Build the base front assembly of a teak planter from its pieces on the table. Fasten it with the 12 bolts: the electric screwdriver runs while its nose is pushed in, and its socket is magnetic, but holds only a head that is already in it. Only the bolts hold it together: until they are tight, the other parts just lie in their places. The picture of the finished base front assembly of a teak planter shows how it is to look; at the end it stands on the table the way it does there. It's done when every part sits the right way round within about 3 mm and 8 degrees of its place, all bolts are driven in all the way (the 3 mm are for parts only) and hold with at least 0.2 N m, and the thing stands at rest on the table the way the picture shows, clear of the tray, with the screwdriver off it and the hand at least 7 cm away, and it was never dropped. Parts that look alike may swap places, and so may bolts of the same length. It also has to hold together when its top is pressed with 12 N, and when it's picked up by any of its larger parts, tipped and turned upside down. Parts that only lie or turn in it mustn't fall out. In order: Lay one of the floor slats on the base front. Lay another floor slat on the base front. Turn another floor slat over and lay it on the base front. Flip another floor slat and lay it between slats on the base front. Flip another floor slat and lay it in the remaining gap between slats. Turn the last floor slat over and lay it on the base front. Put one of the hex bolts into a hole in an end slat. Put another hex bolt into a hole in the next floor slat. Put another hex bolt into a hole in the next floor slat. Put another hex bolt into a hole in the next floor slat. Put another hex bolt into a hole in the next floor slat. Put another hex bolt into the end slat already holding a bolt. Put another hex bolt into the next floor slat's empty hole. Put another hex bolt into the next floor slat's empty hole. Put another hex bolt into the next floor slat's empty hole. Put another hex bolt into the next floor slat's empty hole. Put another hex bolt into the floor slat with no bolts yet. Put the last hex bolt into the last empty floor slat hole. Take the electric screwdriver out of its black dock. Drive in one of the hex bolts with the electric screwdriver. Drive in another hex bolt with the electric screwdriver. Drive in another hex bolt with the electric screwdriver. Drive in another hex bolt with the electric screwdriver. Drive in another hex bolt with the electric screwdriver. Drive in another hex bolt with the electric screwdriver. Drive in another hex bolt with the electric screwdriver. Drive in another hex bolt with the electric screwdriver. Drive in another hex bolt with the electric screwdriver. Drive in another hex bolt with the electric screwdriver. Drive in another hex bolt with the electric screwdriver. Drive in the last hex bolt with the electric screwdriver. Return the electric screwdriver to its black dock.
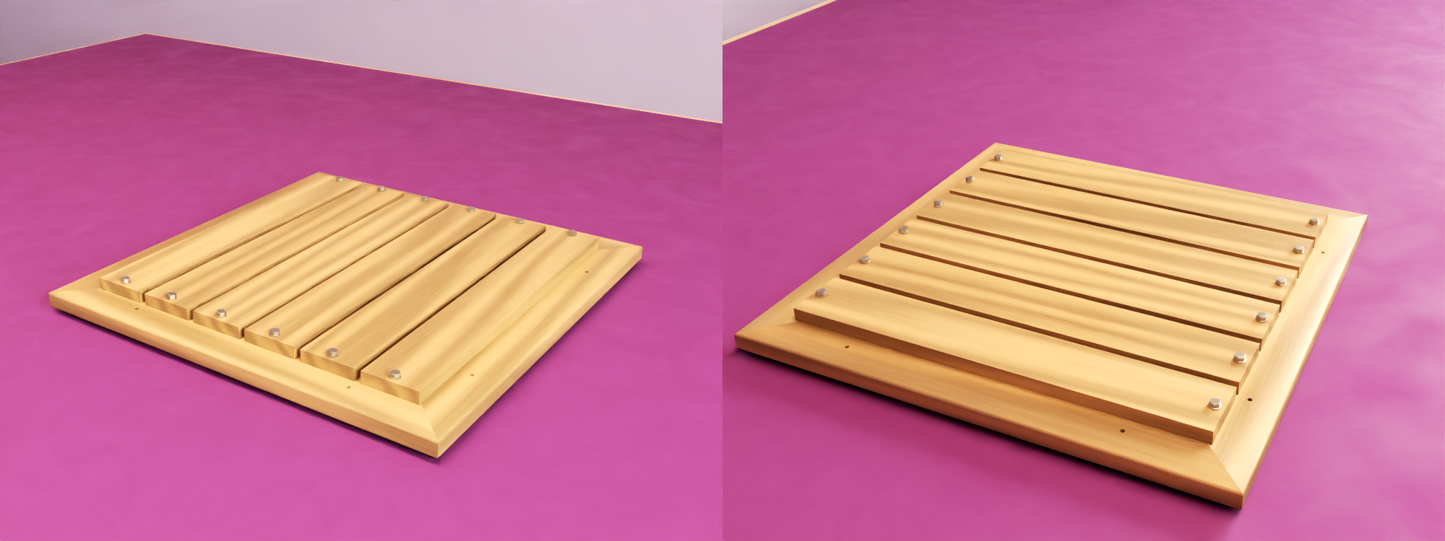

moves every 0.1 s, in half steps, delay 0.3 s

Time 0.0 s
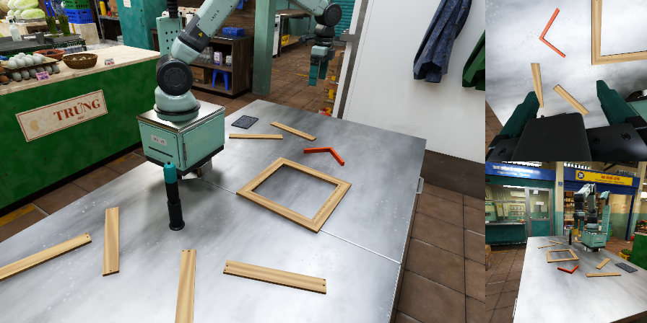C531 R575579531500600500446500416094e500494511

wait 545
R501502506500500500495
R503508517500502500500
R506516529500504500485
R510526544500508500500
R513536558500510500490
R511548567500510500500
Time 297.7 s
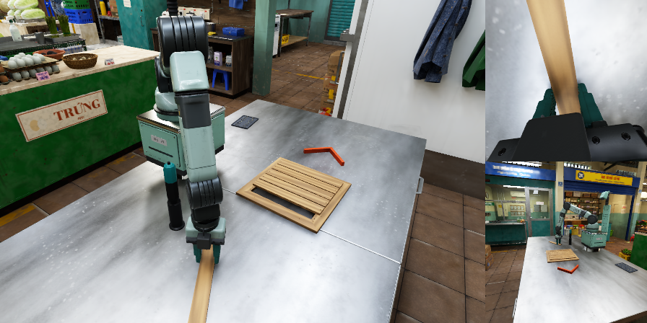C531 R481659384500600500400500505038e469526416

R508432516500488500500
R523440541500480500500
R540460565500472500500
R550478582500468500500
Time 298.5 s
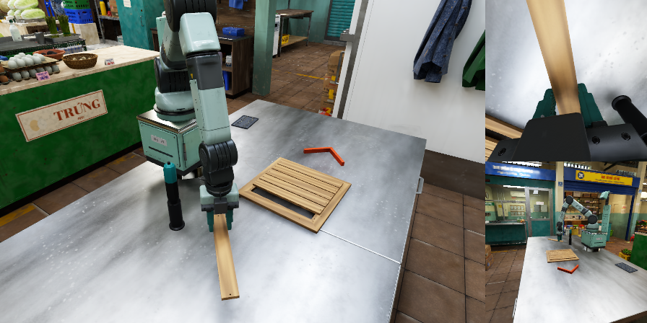C531 R490642400500600499402500480038e472510428

R553494591501464498500
R551498590500466500500
R550502589500466500500
R551506590500466500500
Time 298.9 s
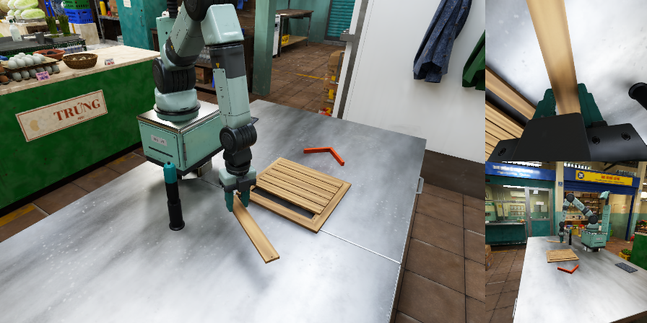C531 R500641418500600500409500458038e483505437

R551510590500466500500
R545516581500470500500
R539520567501474498500
R526526543501482498500
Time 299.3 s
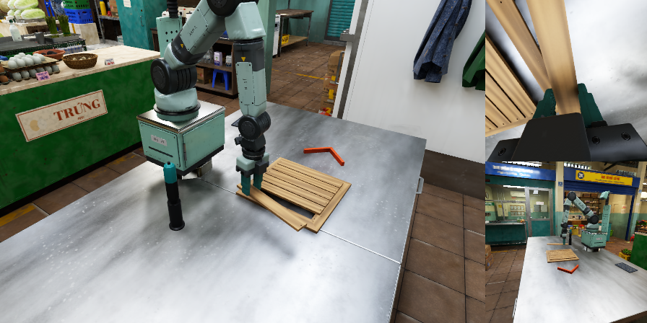C531 R513642440500600500426500433038e495504449

R512528518500488500500
R504522505
hold
hold
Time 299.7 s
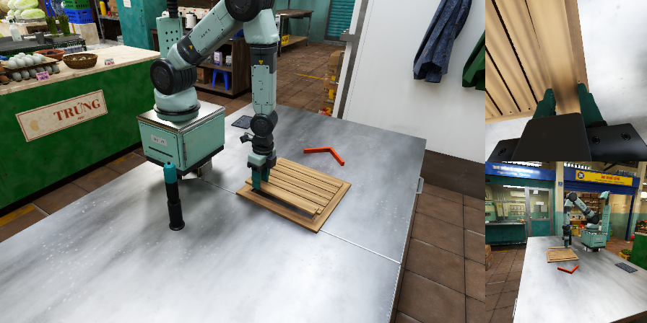C531 R519647453500600500439500421038e505507459

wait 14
R500502500
R501508498
R501516498
R500518500
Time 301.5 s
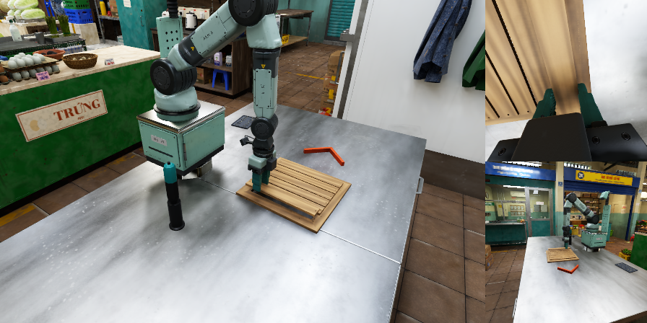C531 R520649453500600500440500420038e508509459

R500518500
R500514500
R500510500
hold
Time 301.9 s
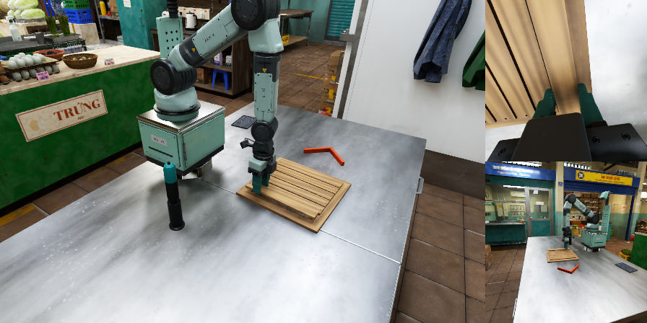C531 R520651453500600500440500420038e510512458

hold
hold
hold
hold
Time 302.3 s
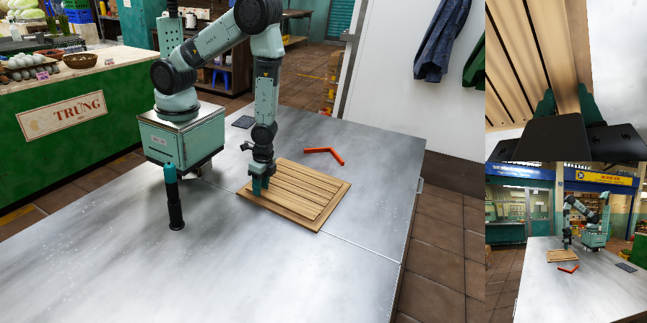C531 R520654453500600500440500420038e511514457

hold
hold
hold
R503500500
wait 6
R500500500500500500514
R500500500500500500508
hold
hold
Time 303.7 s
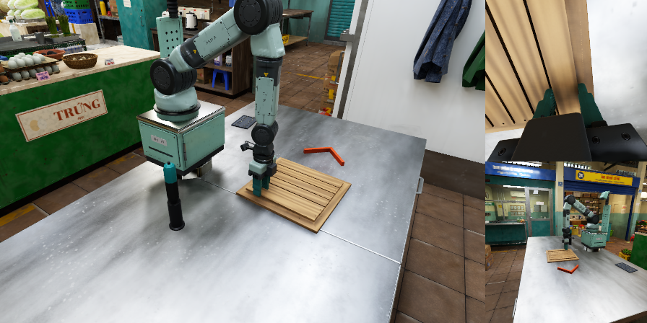C531 R520654453500600500440500420038e511514457

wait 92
R500498500
R500494500
R500484500502500501500
R500474503502500504500
R498468516505500506496
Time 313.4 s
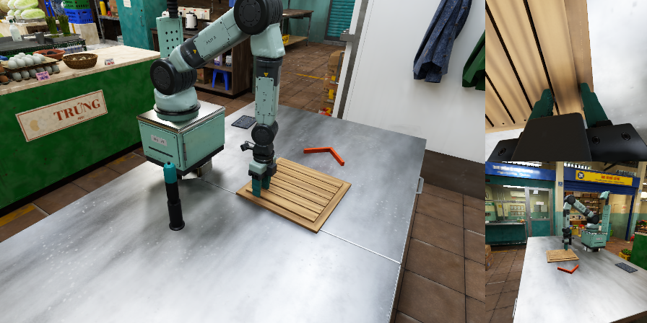C531 R520654453500600500440500420046e511514458

R498464538507498510500
R498468562510498514490
R497476584511498515500
R493482593511498515495
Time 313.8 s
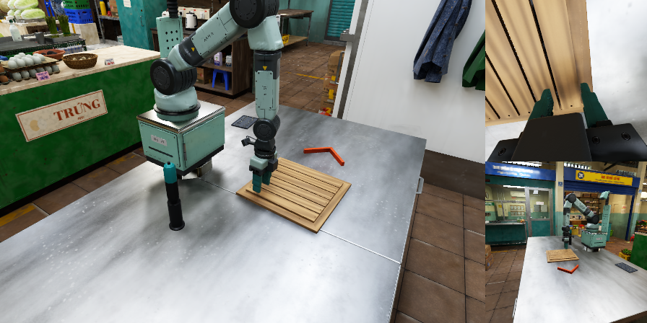C531 R520649453499600501440500420046e508510458

R492484597511498515500
R494488599511500515496
R494492599512500514500e514506525
R495496597512498514500
